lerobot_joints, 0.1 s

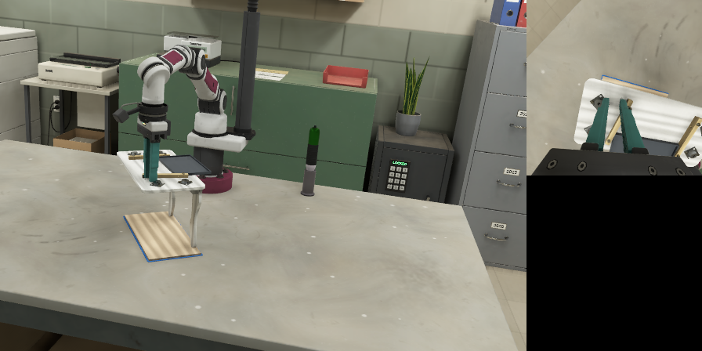R joints 0 53 42 -32 102 -168, 538 3 207, -1 -1 -100, -69 -72 1, 19. Camera 1778 473 669, -94 -15 -32, -19 98 9
{"j1.pos": -0.4, "j2.pos": 53.1, "j3.pos": 42.4, "j4.pos": -32.0, "j5.pos": 102.5, "j6.pos": -167.7, "grip.pos": 24}

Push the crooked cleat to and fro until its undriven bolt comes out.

{"j1.pos": -0.5, "j2.pos": 53.2, "j3.pos": 42.2, "j4.pos": -31.8, "j5.pos": 102.2, "j6.pos": -168.3, "grip.pos": 35}
